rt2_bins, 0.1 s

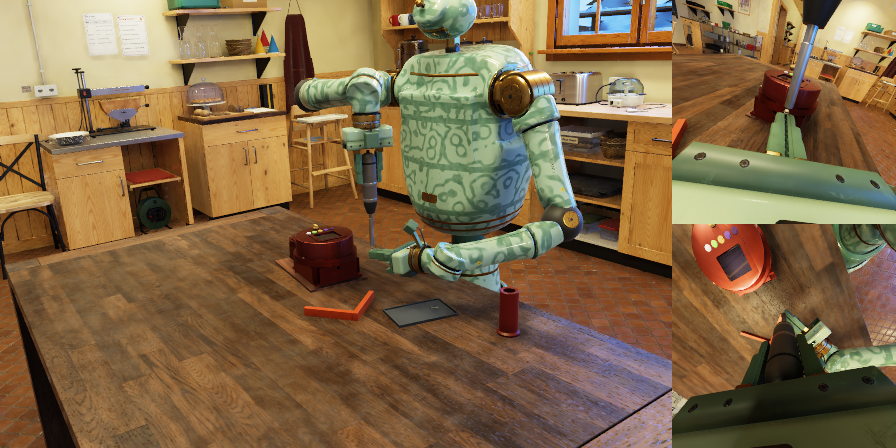R 401 68 298, 0 0 -100, -94 34 0, 36. L 400 78 108, 25 -96 -11, -97 -25 1, 2. Base. Camera 1244 1215 615, -52 -80 -29, -83 56 -6

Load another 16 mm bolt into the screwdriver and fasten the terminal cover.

0 128 128 129 128 128 128 196 128 128 128 128 128 128 255 128 128 128
